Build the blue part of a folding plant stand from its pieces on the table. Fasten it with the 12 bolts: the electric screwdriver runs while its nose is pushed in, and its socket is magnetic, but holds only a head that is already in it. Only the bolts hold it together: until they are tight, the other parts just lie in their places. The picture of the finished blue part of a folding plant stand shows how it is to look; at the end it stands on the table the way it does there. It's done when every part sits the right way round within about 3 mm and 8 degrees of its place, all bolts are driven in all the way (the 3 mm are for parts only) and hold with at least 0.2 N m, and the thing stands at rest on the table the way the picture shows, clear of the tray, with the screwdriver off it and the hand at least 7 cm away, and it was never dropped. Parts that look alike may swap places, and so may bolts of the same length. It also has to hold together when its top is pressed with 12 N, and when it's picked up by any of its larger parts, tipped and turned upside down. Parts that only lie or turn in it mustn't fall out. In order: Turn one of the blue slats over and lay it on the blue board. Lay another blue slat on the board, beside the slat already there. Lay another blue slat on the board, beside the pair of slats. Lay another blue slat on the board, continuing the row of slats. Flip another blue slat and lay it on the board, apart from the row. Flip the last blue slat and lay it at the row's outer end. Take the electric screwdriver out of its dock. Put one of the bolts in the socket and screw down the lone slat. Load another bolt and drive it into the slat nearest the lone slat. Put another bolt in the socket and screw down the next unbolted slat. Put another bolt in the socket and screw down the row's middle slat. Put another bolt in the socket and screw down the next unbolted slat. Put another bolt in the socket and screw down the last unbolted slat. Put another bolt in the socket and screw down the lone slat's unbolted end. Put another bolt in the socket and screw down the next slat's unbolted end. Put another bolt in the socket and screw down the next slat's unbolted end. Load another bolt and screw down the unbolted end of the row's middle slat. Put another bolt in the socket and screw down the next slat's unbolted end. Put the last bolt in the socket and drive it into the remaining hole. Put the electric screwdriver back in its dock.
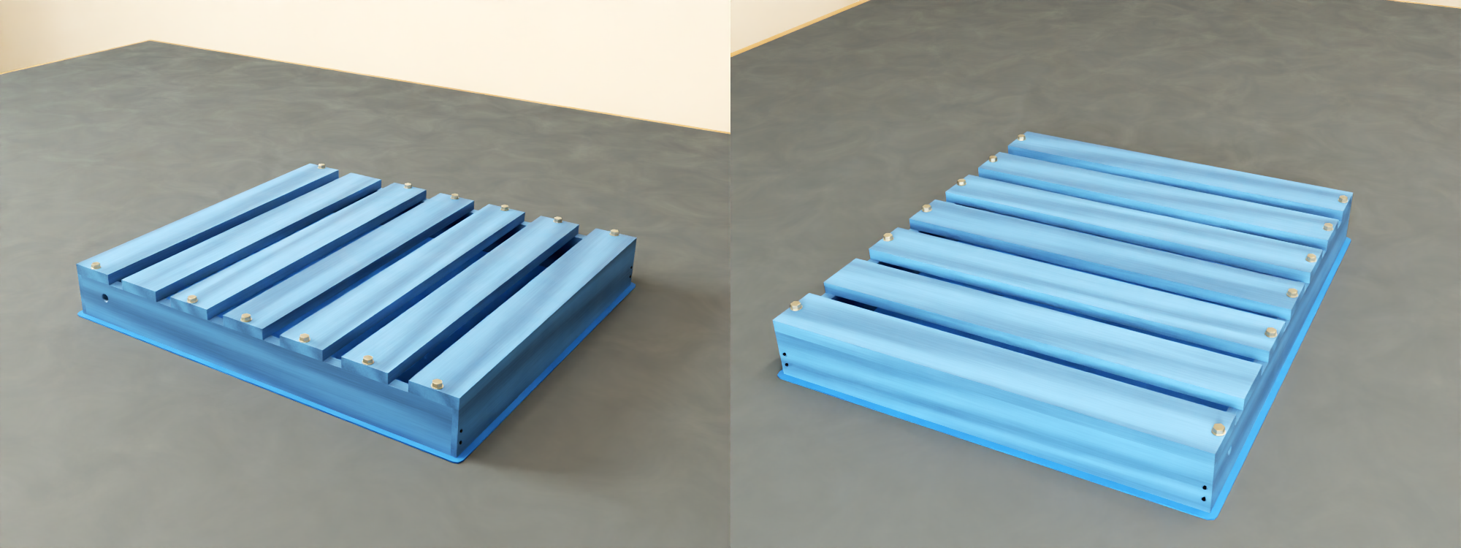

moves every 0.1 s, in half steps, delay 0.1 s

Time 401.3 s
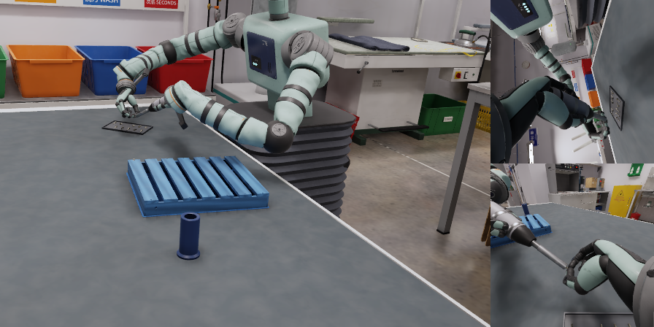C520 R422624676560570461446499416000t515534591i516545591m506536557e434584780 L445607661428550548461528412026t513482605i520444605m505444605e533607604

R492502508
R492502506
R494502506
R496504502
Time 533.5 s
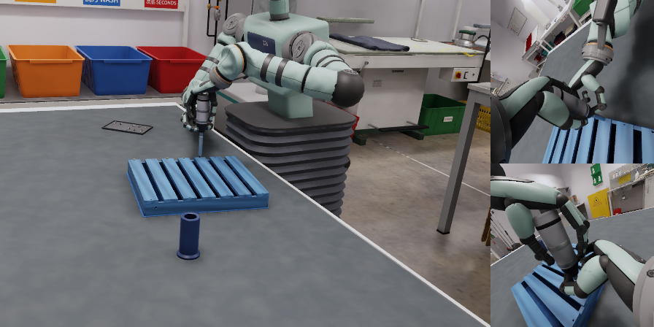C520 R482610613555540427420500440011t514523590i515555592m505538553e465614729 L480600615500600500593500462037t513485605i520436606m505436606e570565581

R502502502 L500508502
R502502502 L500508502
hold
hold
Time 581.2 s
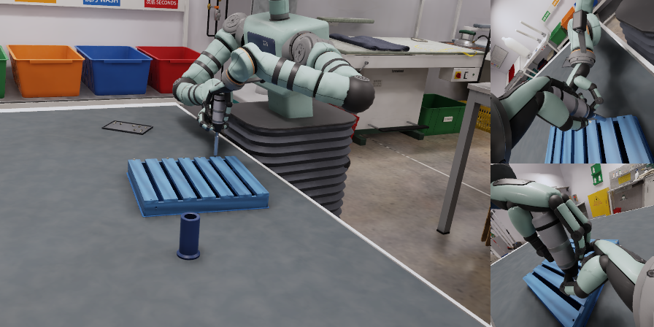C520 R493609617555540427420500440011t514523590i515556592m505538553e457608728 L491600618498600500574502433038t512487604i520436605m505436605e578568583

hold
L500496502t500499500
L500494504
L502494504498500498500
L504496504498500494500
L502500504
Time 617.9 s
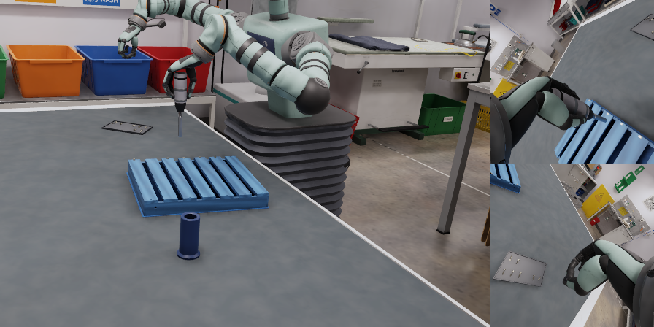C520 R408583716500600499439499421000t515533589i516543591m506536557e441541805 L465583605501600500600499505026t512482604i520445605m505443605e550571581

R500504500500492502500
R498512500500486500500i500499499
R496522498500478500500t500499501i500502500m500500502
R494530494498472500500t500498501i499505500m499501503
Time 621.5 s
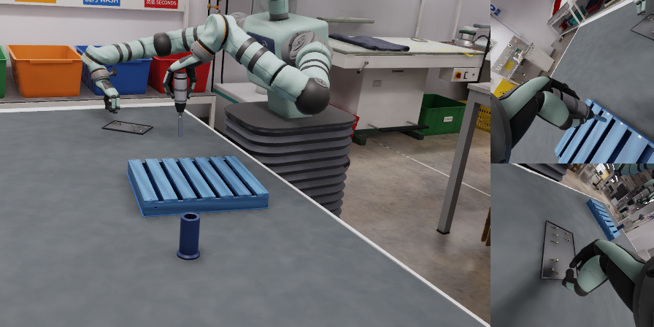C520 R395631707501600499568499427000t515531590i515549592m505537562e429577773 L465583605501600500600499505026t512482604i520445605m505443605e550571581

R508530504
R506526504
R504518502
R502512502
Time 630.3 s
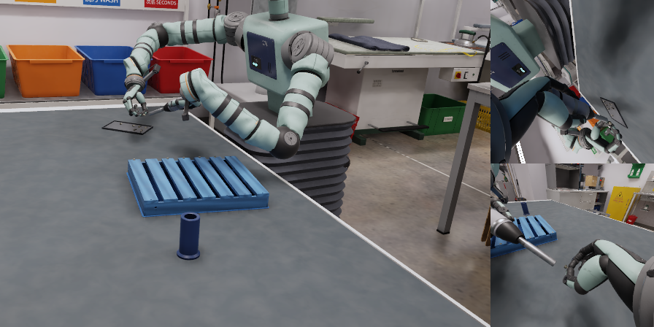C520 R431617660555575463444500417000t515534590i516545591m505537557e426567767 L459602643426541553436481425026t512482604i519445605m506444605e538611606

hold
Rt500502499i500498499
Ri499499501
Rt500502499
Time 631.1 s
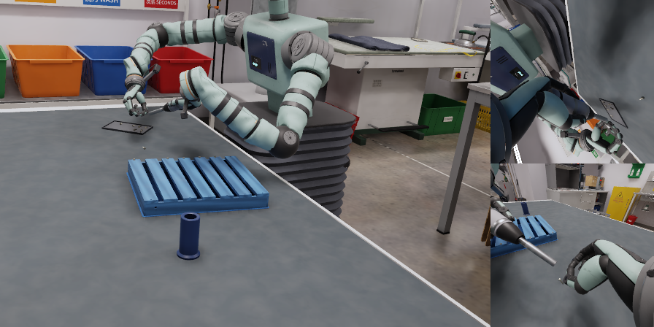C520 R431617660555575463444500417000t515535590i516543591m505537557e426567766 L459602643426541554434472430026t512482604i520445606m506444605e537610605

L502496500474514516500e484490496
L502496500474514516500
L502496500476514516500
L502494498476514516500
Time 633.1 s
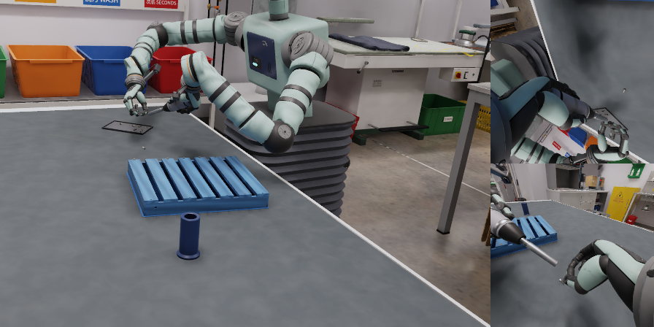C520 R432617660555575463444500417000t515535590i516543591m505537557e426567766 L459602642427543554432441455026t513482604i520445606m506443605e534606603

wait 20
Lt503475492
hold
Li498514495
hold
hold
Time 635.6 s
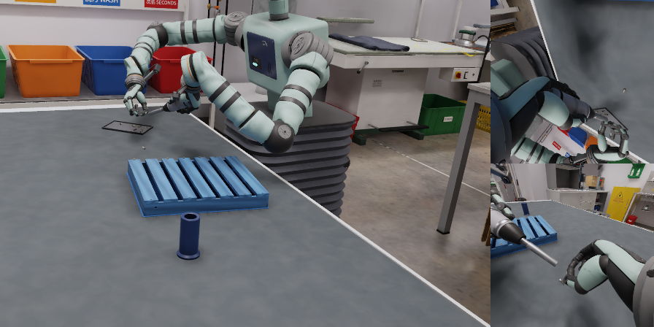C520 R432617660555575463444500417000t515535590i516543591m505537557e426567766 L459602642427543554432441455026t514482604i521445606m506444605e534606603

hold
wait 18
Lt501475492
hold
hold
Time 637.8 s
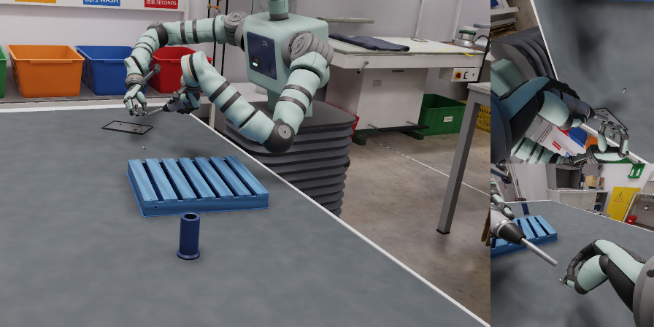C520 R432617660555575463444500417000t515535590i516543591m505537557e426567766 L459602642427543554432441455026t513482604i521445605m506444605e534606603

hold
Lm499512494
hold
Lt502475493
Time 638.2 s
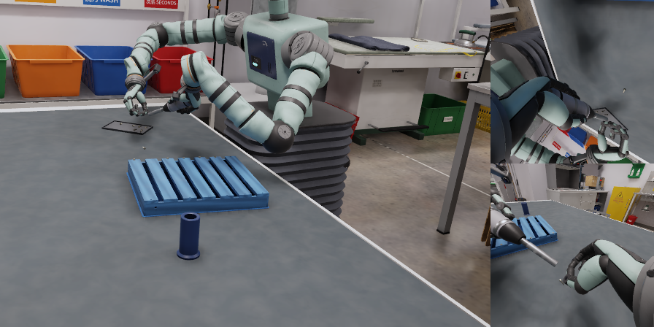C520 R432617660555575463444500417000t515535590i516543591m505537557e426567766 L459602642427543554432441455026t513482604i521445605m506444605e534606603

Lm499512495
hold
hold
hold
hold
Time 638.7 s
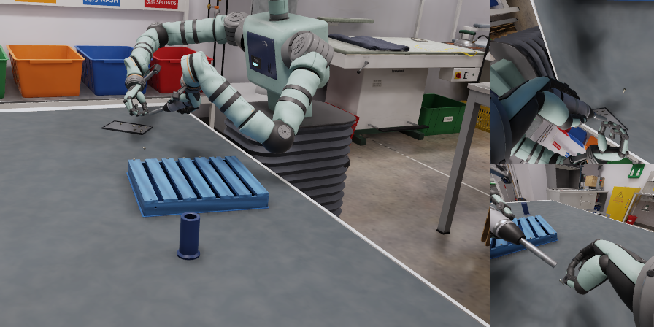C520 R432617660555575463444500417000t515535590i516543591m505537557e426567766 L459602642427543554432441455026t513482605i521445605m505444604e534606603

Lt503475492
hold
hold
Lt502475492
hold
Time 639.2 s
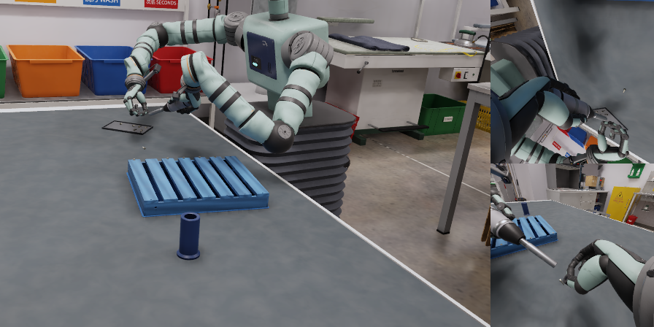C520 R432617660555575463444500417000t515535590i516543591m505537557e426567766 L459602642427543554432441455026t514482604i521445605m505444604e534606603

hold
hold
Lt501475492
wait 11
R502492502 L502490502i497514495
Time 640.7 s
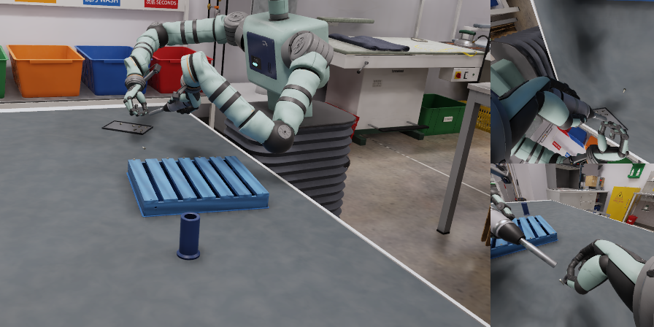C520 R432617660555575463444500417000t515535590i516543591m505537557e426567766 L459602642427543554432441455025t513482604i521445605m505444605e534606603

R502486502 L502484502
R502480502 L502480500
R504478500 L502478500m500511496
R502480500 L504478500
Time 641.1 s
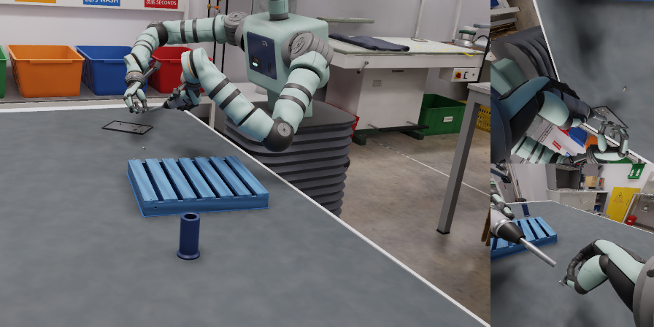C520 R432613660555575463444500417000t515535590i516543591m505537557e426565767 L459598642427543554432442455026t513482604i520445605m506444605e533604602

R502484502 L504484500
R502490502 L502490502
hold
hold
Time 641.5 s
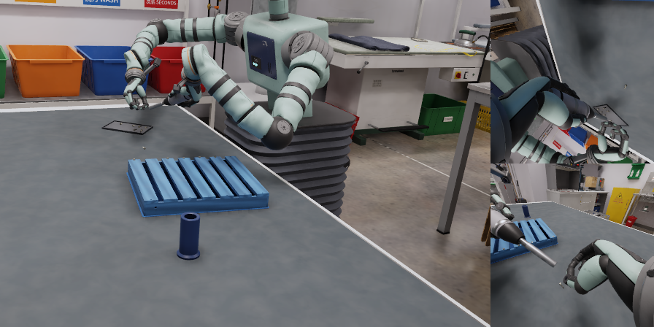C520 R432612660555575463444500417000t515535590i516543591m505537557e426564767 L459597642427543554432441455026t513482604i520445605m506443605e532603601

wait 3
R504498500502502502500 L502496500
R504500500504504504500 L502496498500496500500
R504502500506506506500 L504494496502492498500
R506508498512510510500t500500499i500501500m500500501 L504492494508484494500
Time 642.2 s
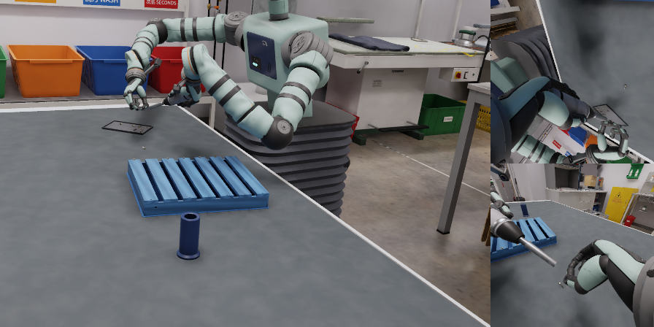C520 R432612660552577464442501418000t515535590i516543591m505537557e425562766 L459597642427543553433442454026t513482604i520445605m506443605e533603601

R508514496516514514500t500498500i499503501m500499503 L504492492510478490500
R508518492520516518500t500496501i499504501m500500504 L506492490512474488500e512510504
R506520490522518520500t500497501m500500504 L506492488514470488500
R508520492522520520500m500500502 L506492488514470488500
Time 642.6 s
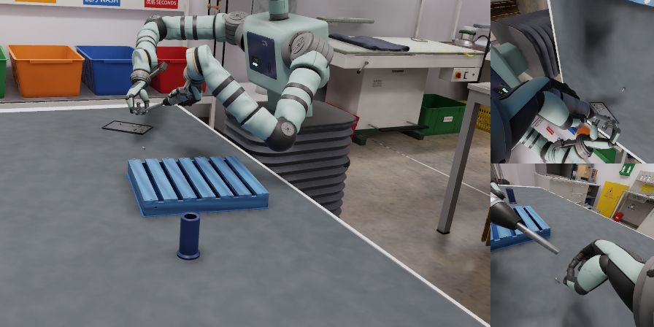C520 R432617658540587469434504425000t515532590i515547592m505536561e425560759 L460596639421545543439452438026t513482604i520445605m506443605e536605601

R508520494522522522500t500499500m500500501 L506490488514470488500
R506520492522522522500e502494442 L504490488514470486500
R506522490524520522500 L504490488514470486500
R508522490524520522500 L506488488516470488500
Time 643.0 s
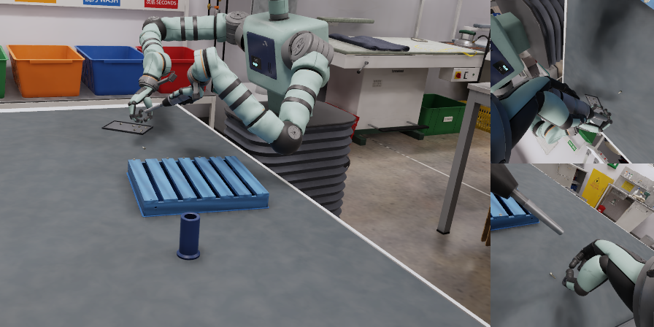C520 R433622657521596480422504438000t515531591i515548592m505536562e425560748 L460595636418549529451465420026t513482604i520445605m506443605e540606600

R508520492522520520500 L506488488514470488500
R508520494520518518500 L504490488514468488500e512506506
R506518496518516516500 L504490488514470488500t501475492
R506512498514512512500 L504490488514470486500
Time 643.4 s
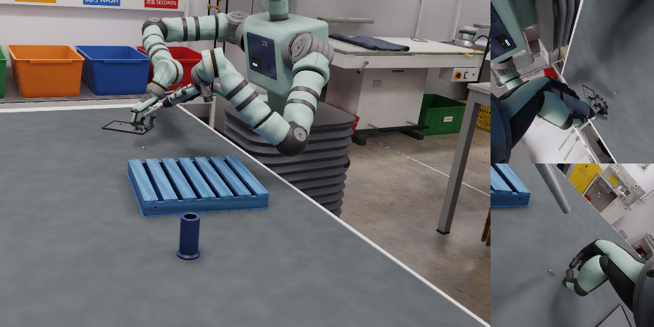C520 R434628655505600494413501450000t515531591i515548592m505536562e429560735 L461593632418555515470479407026t513482604i520445605m506443605e544607600

R504506498508506508500 L504490490514470486500
L502488490514470488500
L502488490514470488500e506502500
L504490488514468488500t502475492
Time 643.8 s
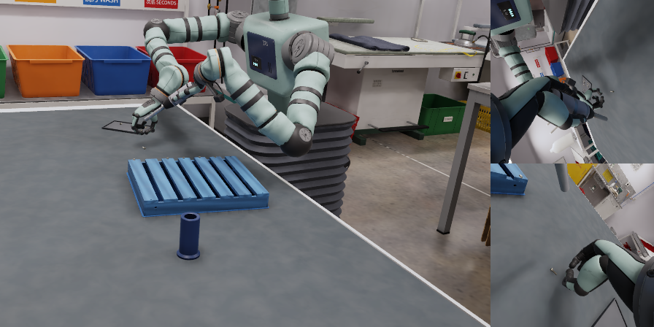C520 R434630654500600499411499454000t515531591i515548592m505536562e430560731 L462592629422562502491492401026t512482604i520445605m506443605e546606600

L504490488514468488500
L504490488514470486500
L502488488514470486500
L502488488514470488500
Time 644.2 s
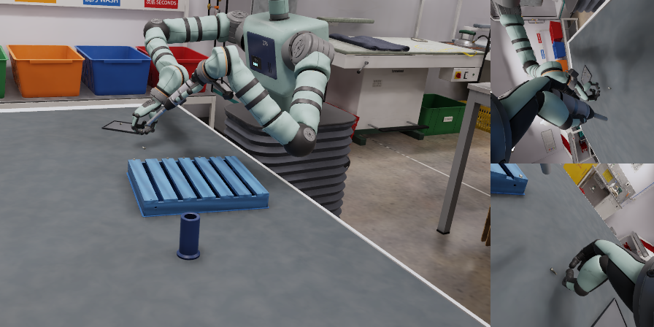C520 R434630654500600499411499454000t515531591i515548592m505536562e430560731 L462591625430571492515503401026t512482604i520445605m506443605e549605598

L502488488512470488500e500494494
L502488488514470488500
L502488488514470488500
L502488488512470488500
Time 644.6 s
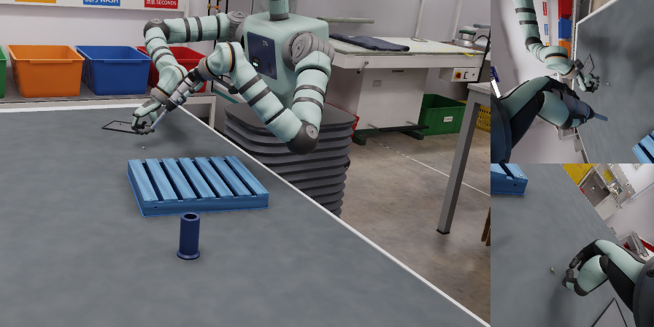C520 R434630654500600499411499454000t515531591i515548592m505536562e430560731 L463590622440578484538511408026t512482604i520445605m506443605e550602595

L502488488514470486500
L502488488514470486500
L502490488514468488500e496484490
L502488488514470488500t503475492
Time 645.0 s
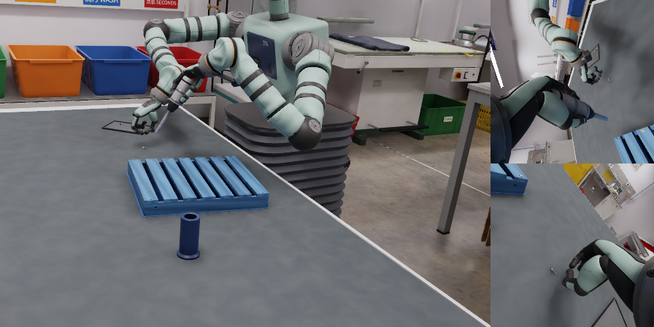C520 R434630654500600499411499454000t515531591i515548592m505536562e430560731 L463588618453586480560515422026t512482604i520445605m506443605e550598592

L502488486514470488500
L502490486514468486500
L502490486512470486500
L502488488512470488500e494478488
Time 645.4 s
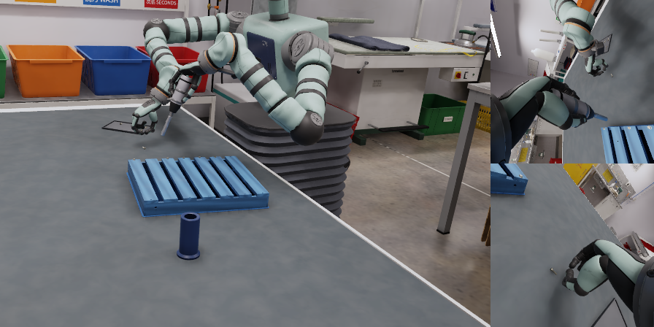C520 R434630654500600499411499454000t515531591i515548592m505536562e430560731 L464587615467592481579516440026t513482604i520445605m506443605e551592589

L502488488514470488500
L502488486514470488500
L502488486514470488500
L502488486514470486500
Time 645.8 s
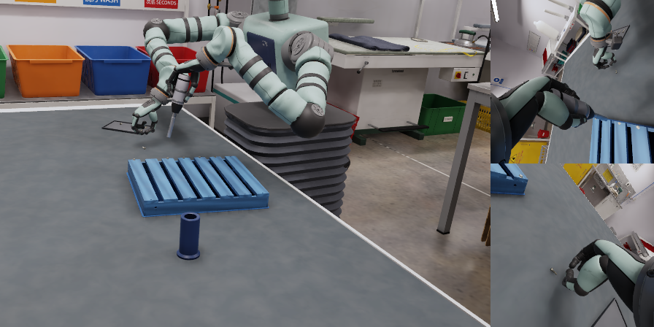C520 R434630654500600499411499454000t515531591i515548592m505536562e430560731 L464586611480597485592513462026t513482604i520445605m506443605e550585586

L502490486514470486500
L502488486512470488500e492474492
L502488484512470488500
L502490488512472488500
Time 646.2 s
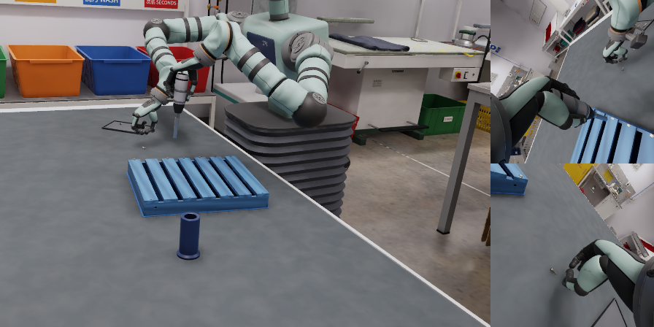C520 R434630654500600499411499454000t515531591i515548592m505536562e430560731 L465584607493600493599506486026t513482604i520445605m506443605e550578583

L500490490510476490500
L502490492506484494500
L502494498504490496500
L502494500
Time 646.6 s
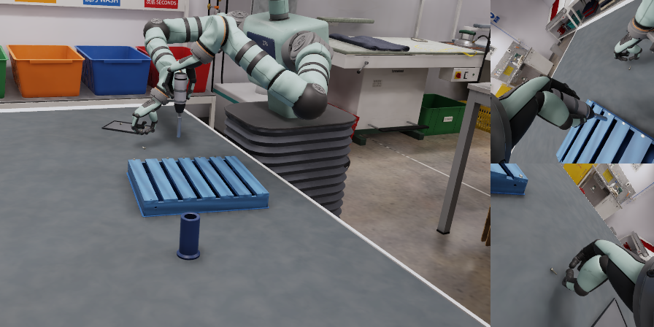C520 R434630654500600499411499454000t515531591i515548592m505536562e430560731 L465584605501600499600499502026t513482604i520445605m506443605e549574582

hold
hold
hold
hold
hold
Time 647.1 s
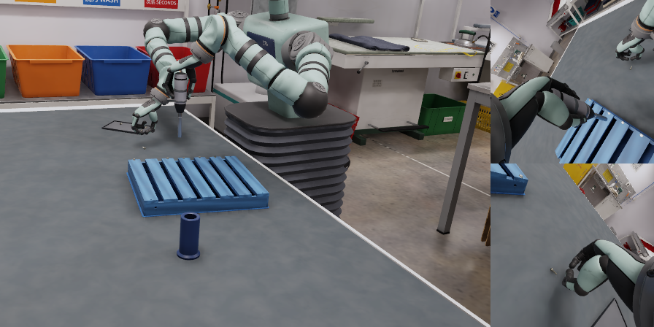C520 R434630654500600499411499454000t515531591i515548592m505536562e430560731 L465584605501600500600499503026t513482604i520445605m506443605e549574582

hold
R502498502
R502504500
R502514498
R502524496
R502532496
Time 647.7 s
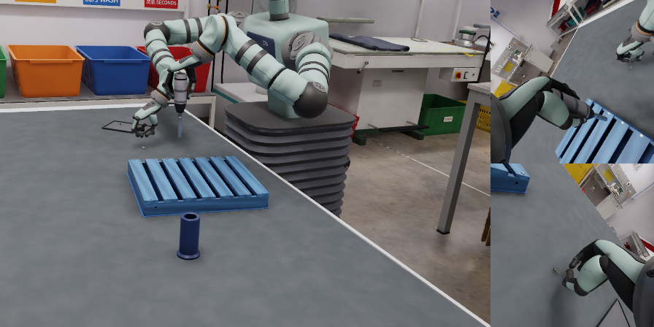C520 R434633653500600499411499454000t515531591i515548592m505536562e431563730 L465584605501600500600499503026t513482604i520445605m506443605e549574582

R502532498
R502526500
R500516502
R502510502
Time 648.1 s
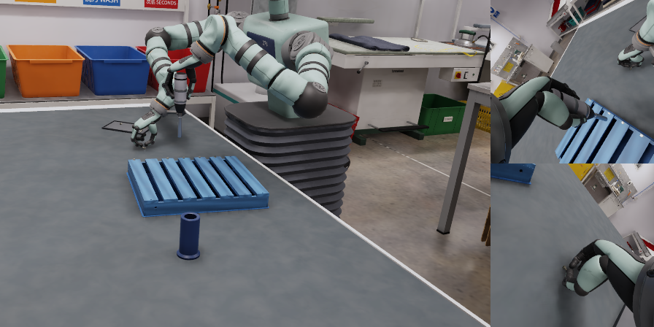C520 R434640652500600499411499454000t515531591i515548592m505536562e432567729 L465584605501600500600499503026t513482604i520445605m506443605e549574582

R502504502
hold
R500500504
hold
Ri500501500
hold
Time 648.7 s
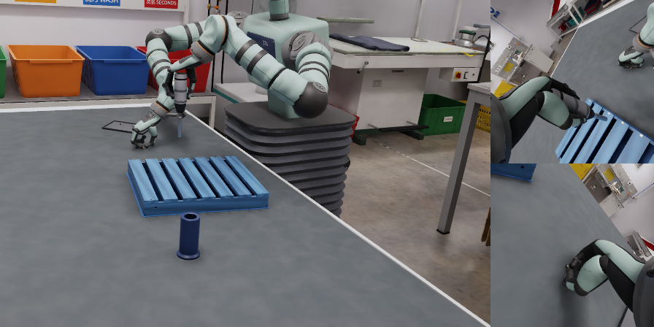C520 R434641652500600499411499454000t515531590i516548591m505536562e432568729 L465584605501600500600499503026t513482604i520445605m506443605e549574582

Rt500502500i500498501 Li498513496
R502498502t500504500i500496501
Rt500504500
Rt500504500i501496500
Rt500501499i500498499
Rm500500498
